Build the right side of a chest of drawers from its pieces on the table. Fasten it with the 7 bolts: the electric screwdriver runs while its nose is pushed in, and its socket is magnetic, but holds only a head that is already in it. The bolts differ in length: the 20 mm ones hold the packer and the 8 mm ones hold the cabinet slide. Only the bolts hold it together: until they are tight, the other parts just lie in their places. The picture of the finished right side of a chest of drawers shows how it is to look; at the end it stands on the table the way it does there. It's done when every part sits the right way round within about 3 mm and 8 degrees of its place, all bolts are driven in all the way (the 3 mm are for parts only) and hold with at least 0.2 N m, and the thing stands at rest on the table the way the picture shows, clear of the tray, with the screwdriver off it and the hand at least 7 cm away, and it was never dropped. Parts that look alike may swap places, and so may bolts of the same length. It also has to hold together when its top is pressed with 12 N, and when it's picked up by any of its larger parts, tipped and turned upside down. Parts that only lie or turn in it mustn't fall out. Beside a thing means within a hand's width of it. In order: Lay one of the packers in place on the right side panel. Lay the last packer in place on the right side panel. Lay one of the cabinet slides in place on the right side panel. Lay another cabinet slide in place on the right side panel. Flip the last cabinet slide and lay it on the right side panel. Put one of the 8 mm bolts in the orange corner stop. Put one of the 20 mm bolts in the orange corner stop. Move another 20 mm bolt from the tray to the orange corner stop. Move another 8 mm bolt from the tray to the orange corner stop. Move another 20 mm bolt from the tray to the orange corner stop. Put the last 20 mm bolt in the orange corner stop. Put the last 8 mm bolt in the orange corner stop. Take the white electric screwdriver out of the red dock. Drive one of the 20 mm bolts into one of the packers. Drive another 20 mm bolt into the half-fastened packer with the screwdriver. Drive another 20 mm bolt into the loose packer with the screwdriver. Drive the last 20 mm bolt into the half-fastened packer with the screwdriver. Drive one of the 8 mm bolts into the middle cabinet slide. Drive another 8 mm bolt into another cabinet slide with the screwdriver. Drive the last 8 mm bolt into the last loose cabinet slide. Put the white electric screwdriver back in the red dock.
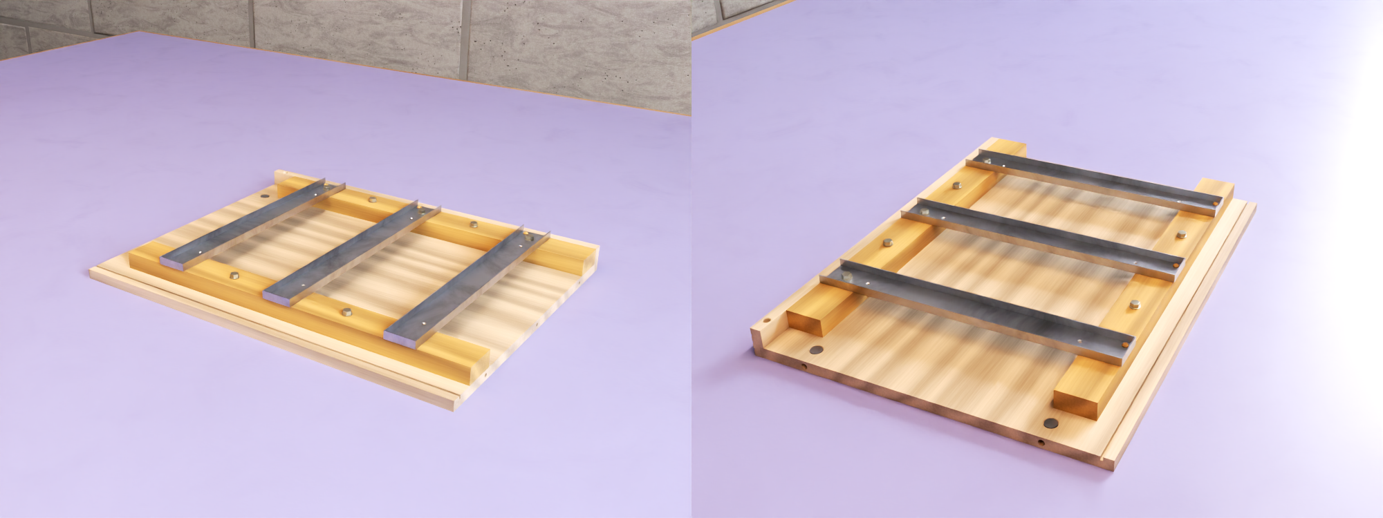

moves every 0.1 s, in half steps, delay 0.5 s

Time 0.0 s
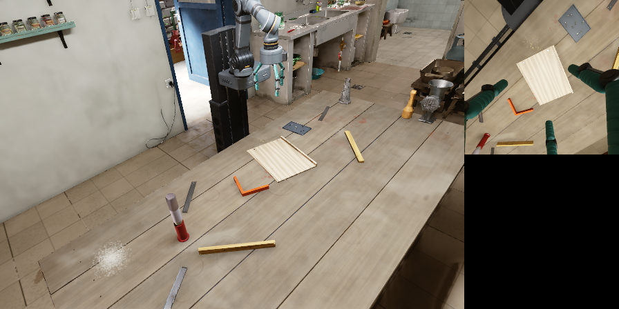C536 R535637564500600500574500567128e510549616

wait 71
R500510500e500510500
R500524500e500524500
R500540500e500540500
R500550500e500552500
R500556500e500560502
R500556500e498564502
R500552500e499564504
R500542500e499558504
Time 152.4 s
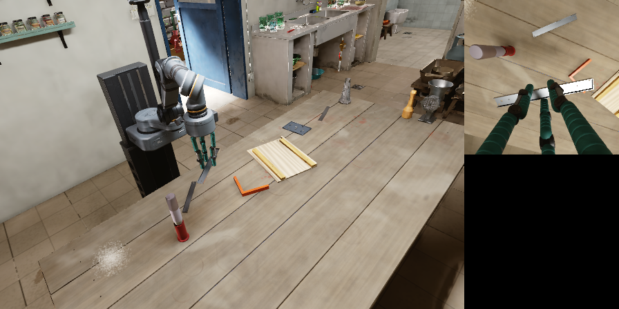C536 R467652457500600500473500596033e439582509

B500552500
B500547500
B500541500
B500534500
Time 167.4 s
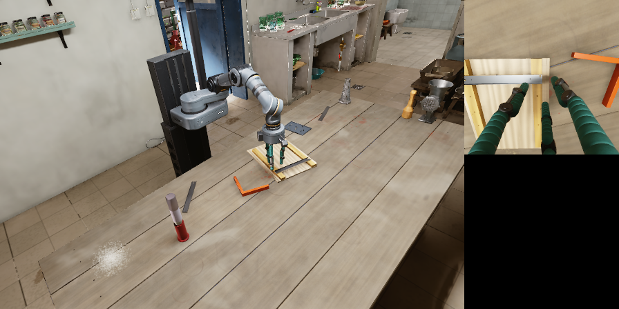C536 R524707510501600499465499406054e496612559

R399502471502478502500
R400502473502478500500
R400500473500478500500
R400500473498476502500e451504480
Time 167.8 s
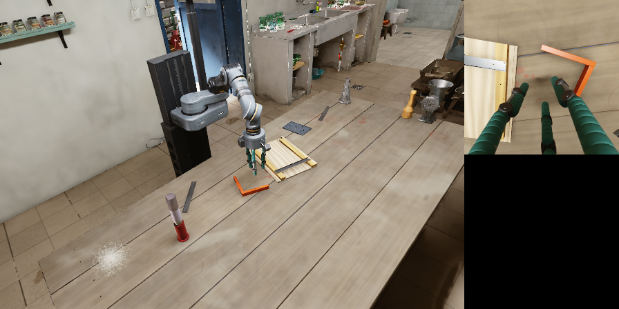C536 R505707505501600499480499402054e487610557

R400500473500476502500
R400500473500478500500
R399500471500478500500
R402500473500476500500
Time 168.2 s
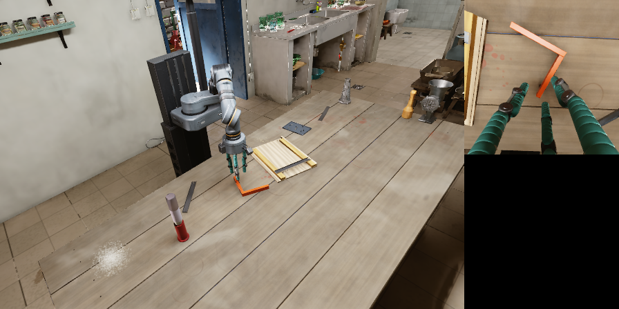C536 R480708499501600500499500400054e473607550

R405500476500476500500
R407502478500478502500
R411502477498480502500
R428502481498484500500
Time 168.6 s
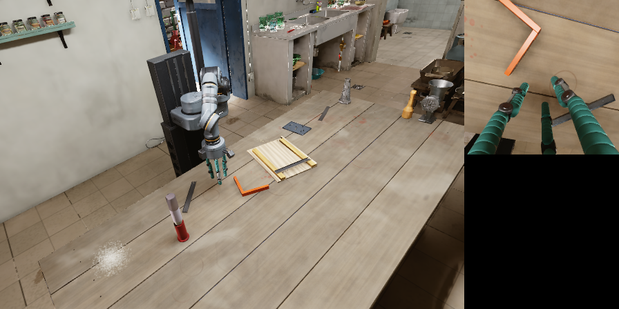C536 R458707493501600500517500401054e462608545

R448502487500488500500
R472500492
R487500497
hold
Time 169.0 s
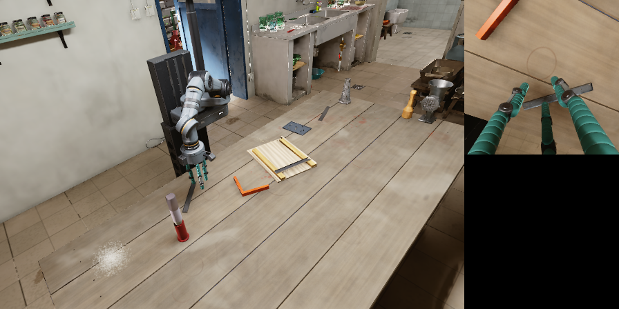C536 R440707488500600500532500405054e453609540

hold
hold
hold
hold
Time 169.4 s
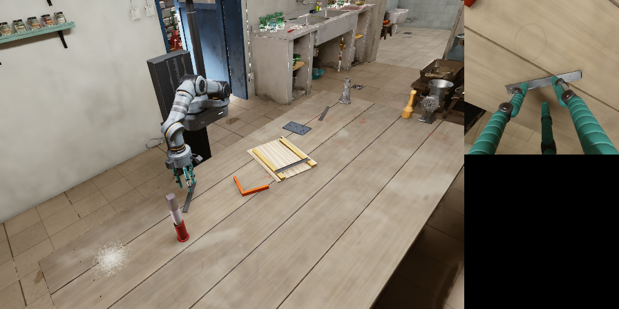C536 R428708485501600500541500409054e446611535

R500500500500498500500
hold
hold
hold
hold
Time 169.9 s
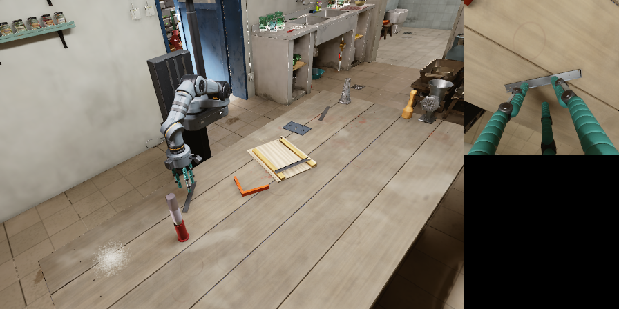C536 R427708485500600500541500409054e446611536

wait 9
R500502500
R502504500
R504510499
R505524497
R505534497
R504540499498502500500
R504538501
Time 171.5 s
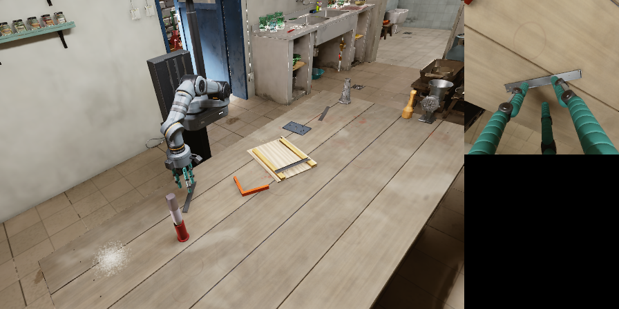C536 R427708485500600500541500409054e446611535

R502530502
R500520500
R498512498
hold
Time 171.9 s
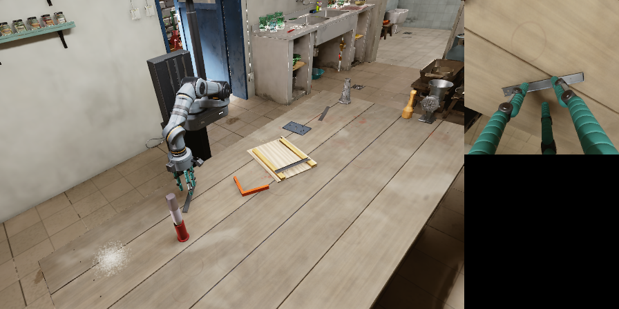C536 R428713485500600500541500409054e446613534

R500500500
hold
hold
hold
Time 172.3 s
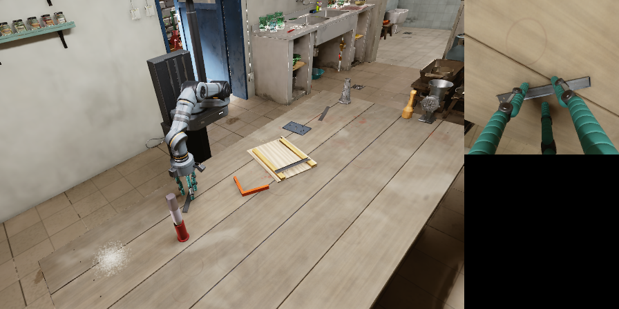C536 R429720485500600500541500409054e446617533

hold
hold
R500502500
R502504500
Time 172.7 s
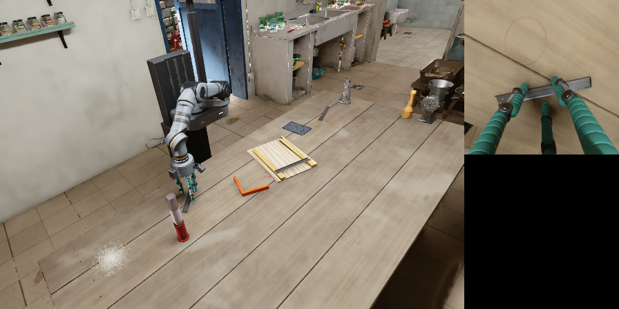C536 R429720485500600499540499409054e446617533

R502508500
R500508500
R500506500
R500506500
R500506500
R500500500
hold
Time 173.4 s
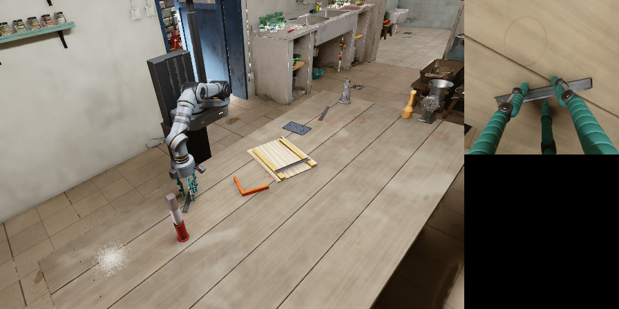C536 R429721485500600499540500409054e446618533

hold
hold
hold
hold
hold
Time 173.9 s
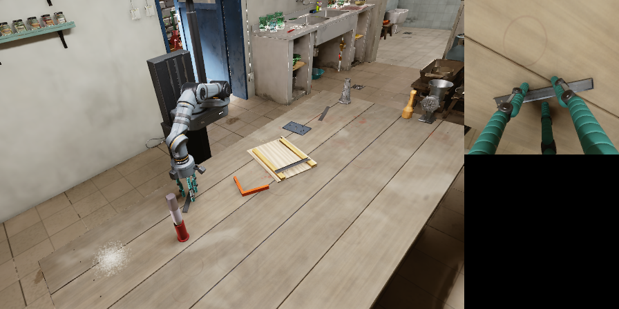C536 R429722484500600500540500409054e446618533

hold
R500500500500500500472
hold
hold
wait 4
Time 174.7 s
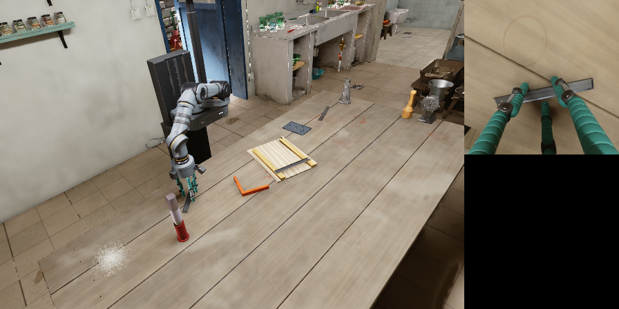C536 R429722485500600500540500409048e446618533

hold
hold
hold
hold
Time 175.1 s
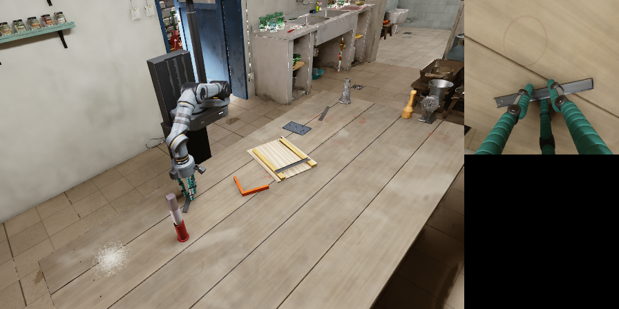C536 R429722485500600499540500409035e446618533

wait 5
R500498500
R500494500
R500490500
R498480500
R500468500
R500458500502500500500
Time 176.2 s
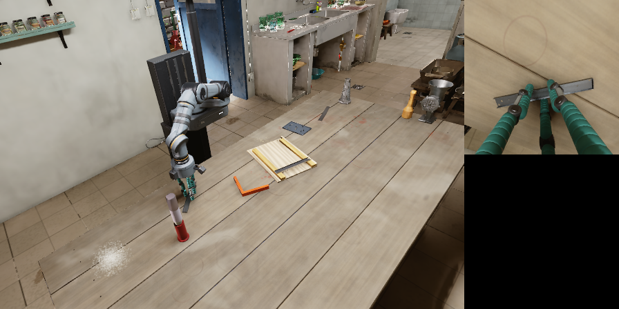C536 R429722485500600500541500409034e446618533

R502450502
R512450506500502500500
R525452513500506500500
R548466522502512500500
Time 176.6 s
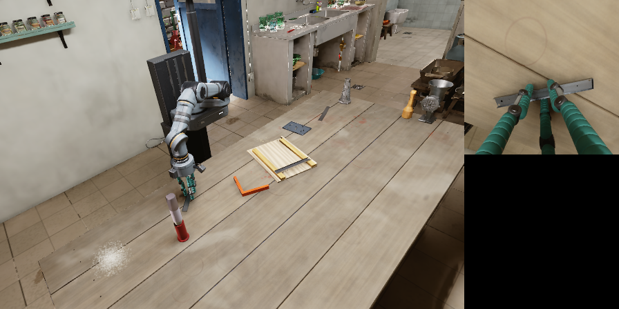C536 R429718485500600499540499409034e446615534

R568480530502518500500
R580492537500520500500
R587496542500522500500
R592498543502522500500
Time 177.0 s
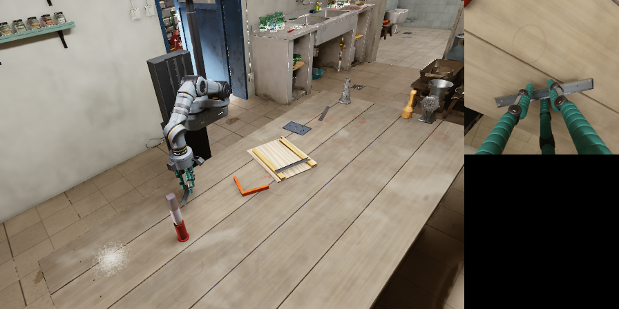C536 R430708485500600499539499408034e449608537

R592502543502522500500e548494542
R590502543502524500500
R592500547502524500500
R592500545500522500500
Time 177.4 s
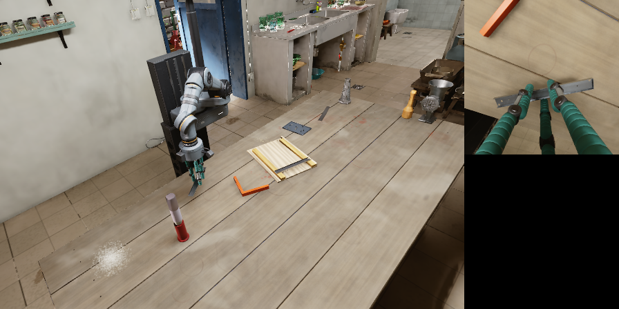C536 R446704492500600499527499404034e458604546

R592506545500522500500
R592502545502524500500
R592500545502524500500
R592500545500522500500
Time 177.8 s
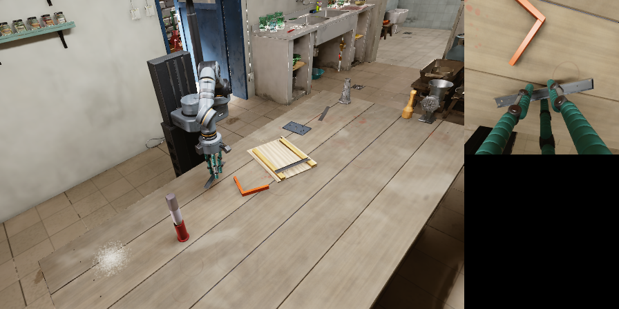C536 R466704502500600500509500400034e468602555

R592500545500522498500
R592500545500524498500
R594502543500524500500e544514531
R594502543500522500500
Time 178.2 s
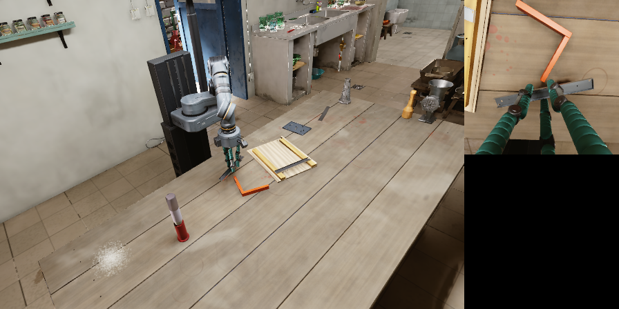C536 R486705512500600500491500400034e478601562

R592502543500522500500
R592500543500524498500
R592502543502524498500
R589502540502522498500
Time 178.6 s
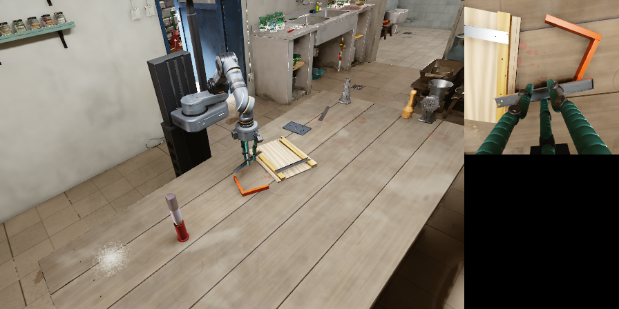C536 R506705521500600500474500403034e488602569

R580504537500520500500
R564508531500516498500
R544514523500510498500
R525520513500506498500
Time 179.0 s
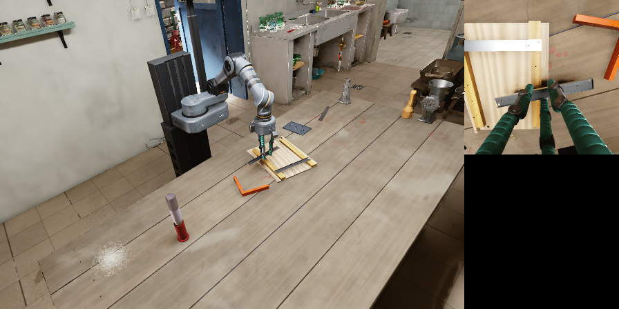C536 R526705531500600500457500410034e499605575

R511524504
R502524502
R500522500
R498520500e502518502
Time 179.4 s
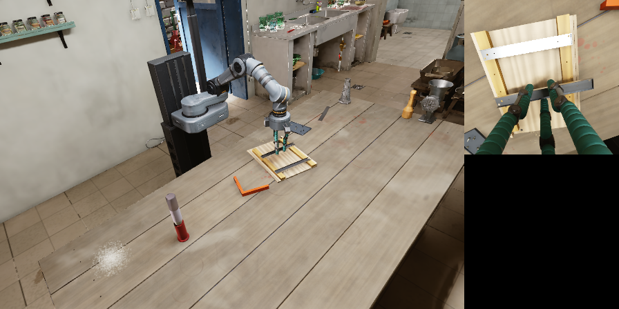C536 R541706538499600500446500416034e505608577

R498514498
R500508500
R500506498
hold
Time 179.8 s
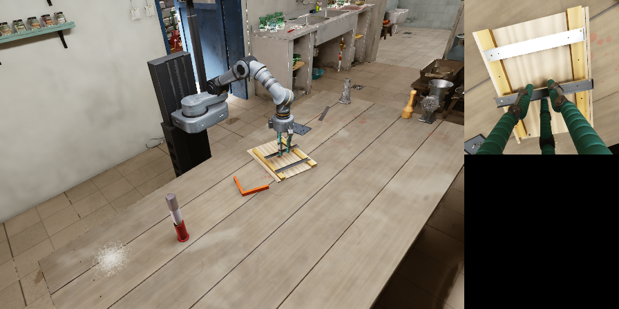C536 R545711540500600500444500417034e508611577

hold
hold
hold
hold
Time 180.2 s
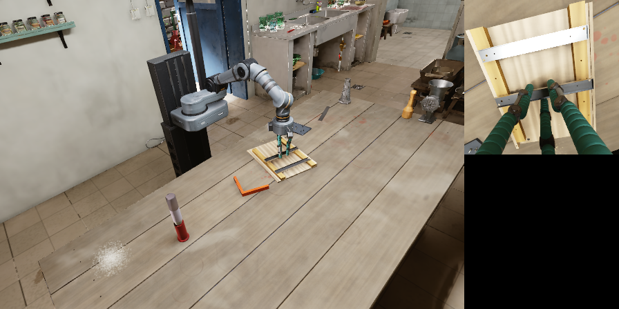C536 R545714539500600500444500417034e508614577

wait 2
R500500500500502500500
R500502502
hold
R500504502
R500506500
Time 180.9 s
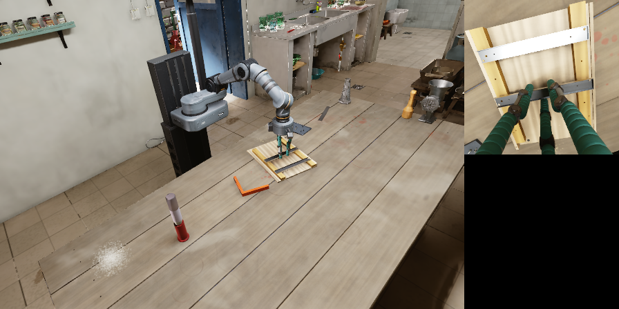C536 R544714539500600500444500417034e508614577

R500506500
R500506500
R498504500
R498504500
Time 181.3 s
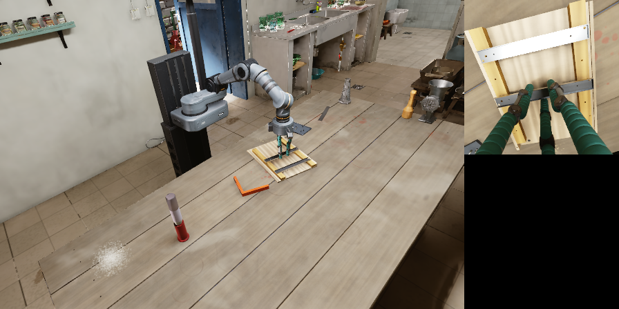C536 R545715539500600500443500418034e508614578

R500504500
R500506500
R500506500
R500500500500500500500
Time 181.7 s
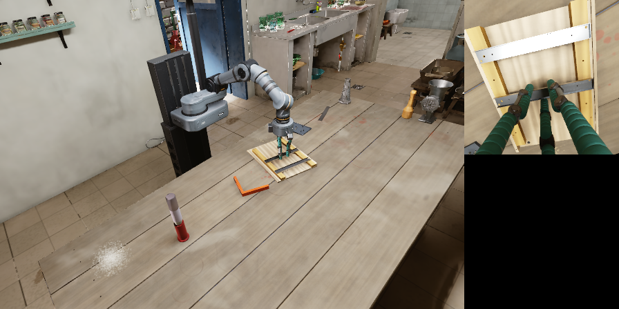C536 R544716540500600500443500418034e508615577

hold
hold
hold
hold
hold
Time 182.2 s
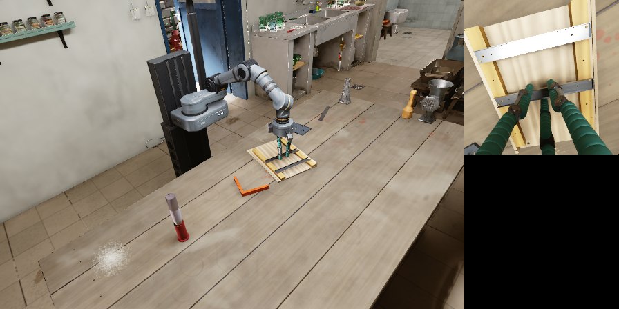C536 R544717539500600499443500418034e509615577

hold
hold
R500500500500500500514
R500500500500500500511
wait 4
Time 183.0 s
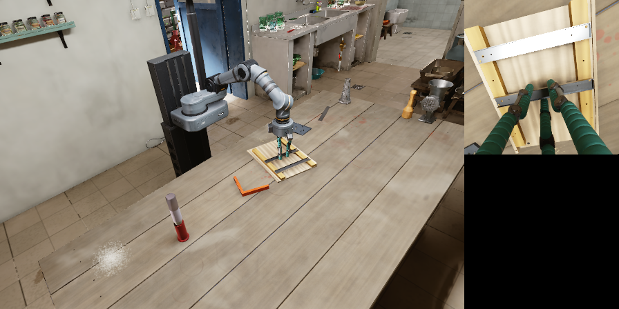C536 R544717539500600500443500418034e509615577

hold
hold
hold
hold
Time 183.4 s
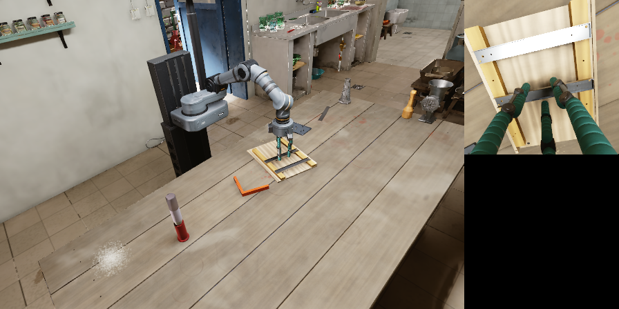C536 R544717540500600500443500418047e509615577

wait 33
R500490500
R500476500e502476500
R500468500
R500472500e503470497
R498486500
R500496500
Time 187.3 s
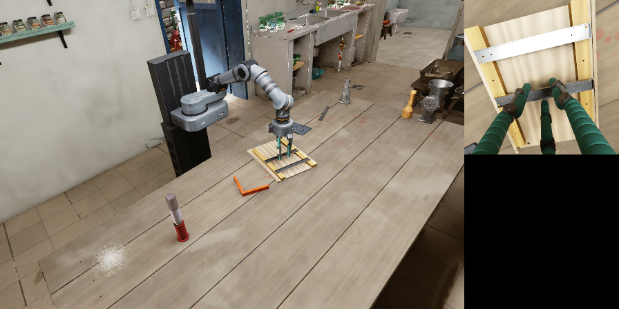C536 R544716540500600500443500418045e508614577

hold
hold
hold
hold
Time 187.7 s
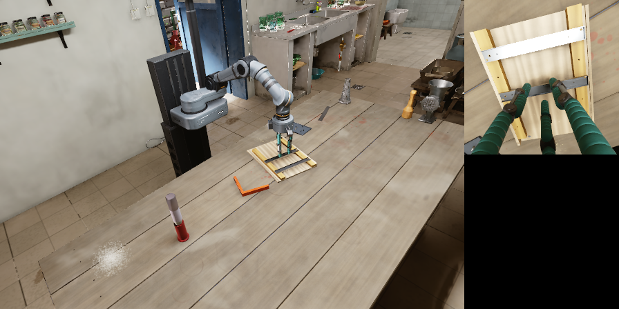C536 R544710540500600500443500418045e509608577

hold
hold
hold
hold
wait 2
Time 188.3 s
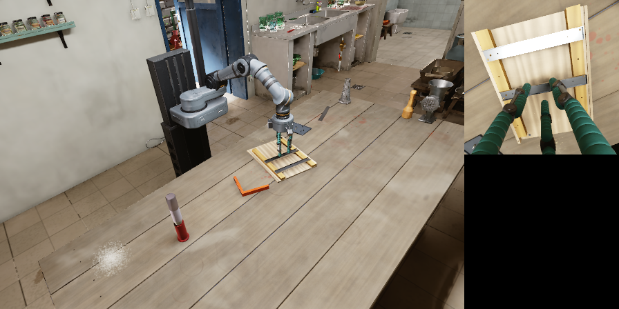C536 R544710540500600500443500418045e508608577

R500498500
hold
R500492500
R500486500
R500484500
R500484500
R500488500
hold
R500498500
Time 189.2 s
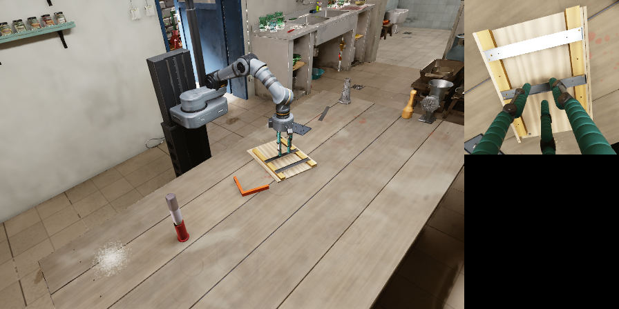C536 R544709540500600500443500418045e508608577

hold
hold
hold
hold
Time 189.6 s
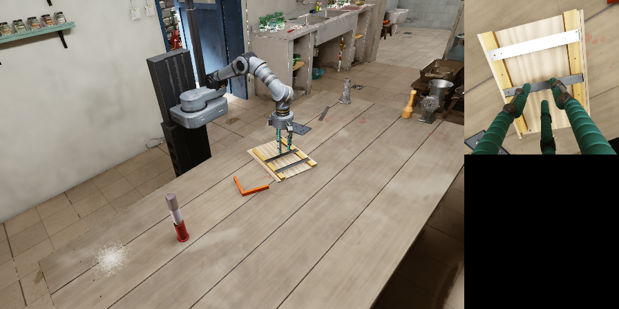C536 R544706539500600500443500418045e508606578

B500501500
B500509500
B500522500
B500537500
B500549500
B500557500
B500559500
B500557500
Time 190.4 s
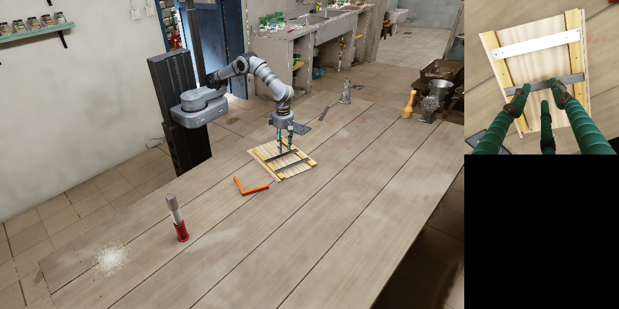C536 R547706542500600500443500418045e511606581

R500500500 B500552500
B500543499
B500530499
B500514500
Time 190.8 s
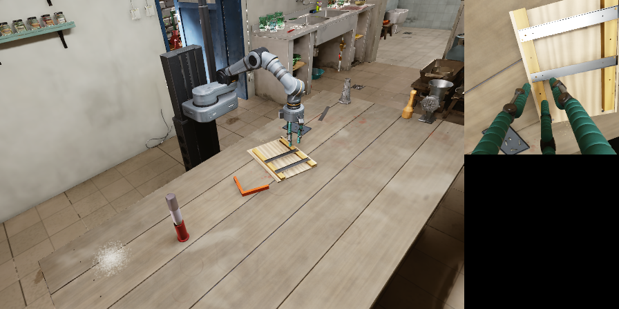C536 R565706558500600500443500418045e528606596

hold
hold
hold
hold
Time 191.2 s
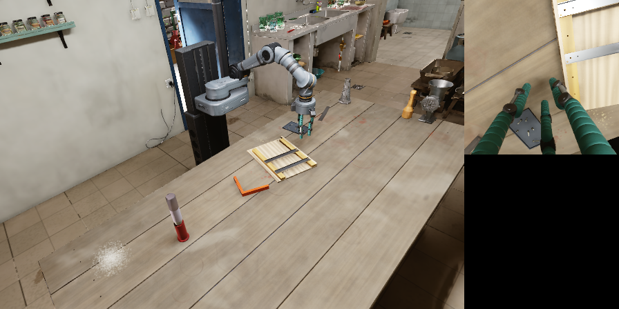C536 R579706571500600499443499418045e542606609

hold
hold
hold
hold
